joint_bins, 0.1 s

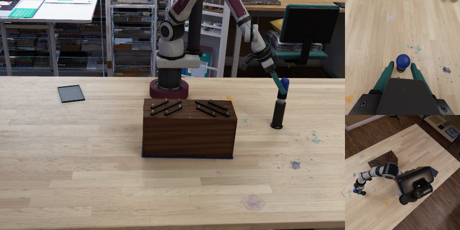R joints -43 25 112 48 31 -97, 282 389 165, 6 56 -83, 100 -10 1, 47. Camera 1669 -161 808, -87 9 -48, 8 100 4

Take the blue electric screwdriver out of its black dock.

126 133 126 134 125 124 151
